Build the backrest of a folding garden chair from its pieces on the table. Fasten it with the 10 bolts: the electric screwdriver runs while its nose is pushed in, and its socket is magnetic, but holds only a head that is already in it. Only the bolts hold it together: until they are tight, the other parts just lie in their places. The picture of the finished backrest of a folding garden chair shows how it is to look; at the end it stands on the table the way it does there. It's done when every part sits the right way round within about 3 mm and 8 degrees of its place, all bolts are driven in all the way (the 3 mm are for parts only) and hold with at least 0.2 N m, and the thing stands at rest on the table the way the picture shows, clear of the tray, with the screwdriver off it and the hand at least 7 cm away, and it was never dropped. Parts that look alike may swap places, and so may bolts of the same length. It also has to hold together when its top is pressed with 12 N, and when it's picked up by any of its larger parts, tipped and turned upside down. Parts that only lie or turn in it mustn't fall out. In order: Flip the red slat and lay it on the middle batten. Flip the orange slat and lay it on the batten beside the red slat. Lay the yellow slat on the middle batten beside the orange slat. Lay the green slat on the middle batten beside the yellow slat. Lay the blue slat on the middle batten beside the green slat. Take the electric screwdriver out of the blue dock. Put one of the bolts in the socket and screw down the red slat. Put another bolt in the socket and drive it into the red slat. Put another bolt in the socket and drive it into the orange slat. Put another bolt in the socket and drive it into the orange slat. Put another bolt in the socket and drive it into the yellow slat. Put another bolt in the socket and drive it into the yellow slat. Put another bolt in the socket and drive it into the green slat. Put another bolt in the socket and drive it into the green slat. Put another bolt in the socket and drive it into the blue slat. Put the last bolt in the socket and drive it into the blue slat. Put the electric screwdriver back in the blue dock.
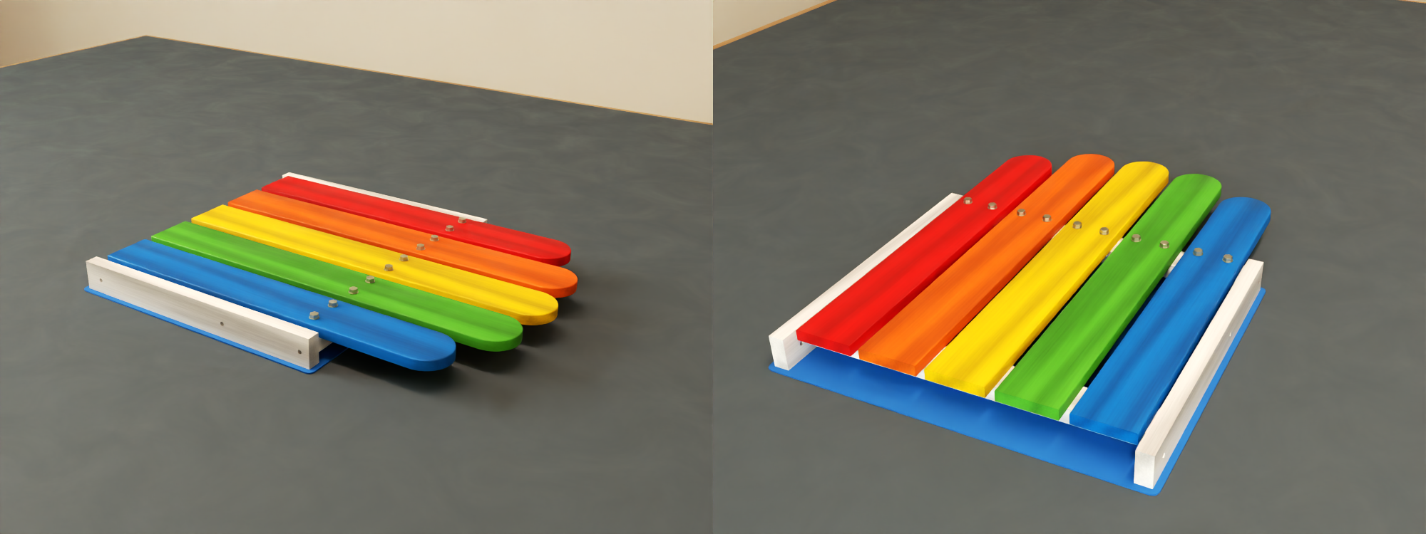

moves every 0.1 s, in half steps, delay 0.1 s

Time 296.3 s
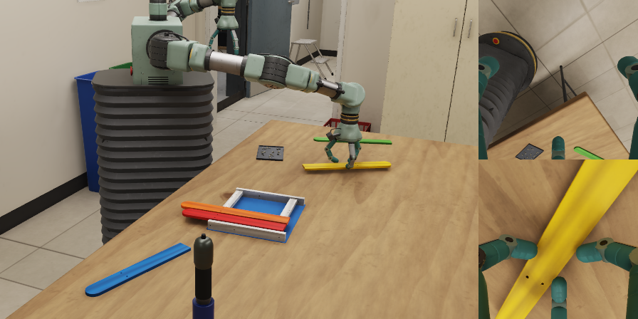C520 R597658695499600500484499599044t500467634i524516633m476516633e532578679 L492593875500600500546500589141t500578647i568461647m432461647e430555902

R497462498t500506497m502497498
hold
R496492499
hold
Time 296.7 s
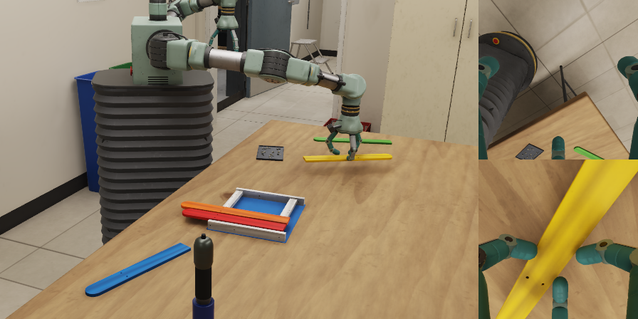C520 R597654695499600500484499599043t500467634i523516632m477516632e531576678 L492593875500600500546500589141t500578647i568461647m432461647e430555902

hold
hold
R497496498
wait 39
R494494498500496500500
R492488497501492498500
R489480492501480498500
